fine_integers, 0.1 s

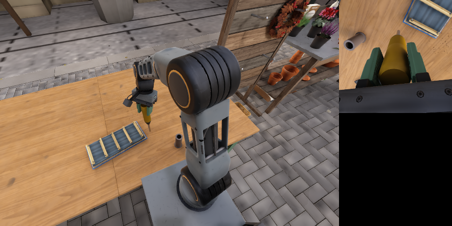R 423 87 269, -19 18 -96, 69 72 0, 36. Base. Camera 9 138 773, 56 -23 -79, -38 -92 0
42305,8748,26934,-10827,-26803,-1437,3568,0,0,0

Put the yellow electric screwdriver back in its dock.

39958,4584,28856,-10810,-26808,-1399,2583,0,0,0
